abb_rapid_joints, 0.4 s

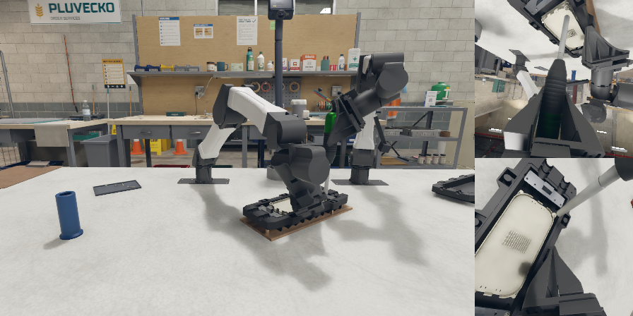R joints 31 51 59 65 53 42, 390 47 53, -24 55 -80, 23 83 51, 2. L joints 18 0 97 66 34 -73, 329 89 201, -10 -84 -53, 99 -15 6, 35. Camera 1019 -143 312, -97 -3 -22, -3 100 0
T_ROB_R: MoveAbsJ [31.2,50.5,58.9,64.7,53.4,42.4], vmax, fine, tool0;
T_ROB_R: g_MoveTo 1.7;
T_ROB_L: MoveAbsJ [17.9,0.3,96.6,65.7,33.6,-73.2], vmax, fine, tool0;
T_ROB_L: g_MoveTo 35.2;

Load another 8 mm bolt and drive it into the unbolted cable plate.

T_ROB_R: g_MoveTo 2.0;
T_ROB_L: MoveAbsJ [17.9,-0.3,96.6,65.7,33.6,-73.2], vmax, fine, tool0;
T_ROB_L: g_MoveTo 24.7;
